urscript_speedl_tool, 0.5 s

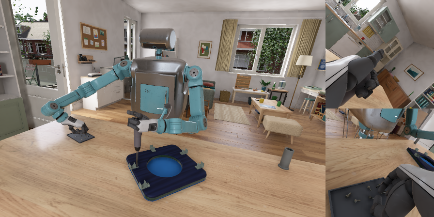R -469 478 876, 2 96 26, 100 -3 4, 0, tips 18 36 106, 19 58 108, 7 43 74. L -141 254 619, -95 -8 31, 31 6 95, 0, tips 66 -95 79, 22 -33 67, 5 -29 62. Base. Camera 497, 2 30 95, 100 -7 0

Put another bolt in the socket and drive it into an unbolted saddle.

speedl(in_tool([0.000, 0.000, 0.000, 0.00, 0.00, 0.00]), a=5) # right
rq_move(254) # right
set_thumb([0.000, 0.000, 0.000]) # right
set_index([0.000, 0.000, 0.000]) # right
set_middle([0.000, 0.000, 0.000]) # right
speedl(in_tool([0.000, 0.000, 0.000, 0.00, 0.00, 0.00]), a=5) # left
rq_move(255) # left
set_thumb([0.000, 0.000, 0.000]) # left
set_index([0.000, 0.000, 0.000]) # left
set_middle([0.000, 0.000, 0.000]) # left
set_base([0.000, 0.000, 0.000])
